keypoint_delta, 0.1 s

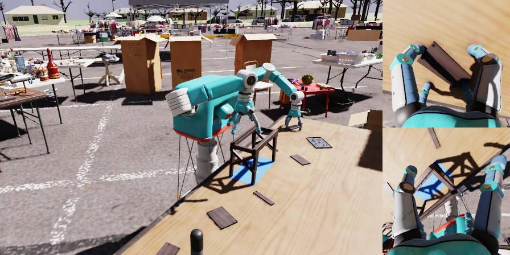R 217 444 1071, -1 100 0, -80 -1 60, 126, tips 0 -72 123, 92 0 112, 0 72 124, -92 0 112. L 697 710 1721, 0 100 0, 50 0 -87, 103, tips 0 58 123, 59 0 123, 0 -59 123, -59 0 123. Base. Camera 722, -1 38 93, 100 2 0

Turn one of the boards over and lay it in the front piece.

R500500500t500500500i503500497m500499500r497500497 L500498500493500512508500487t500494500i495500500m500511500r506500500 B500500500
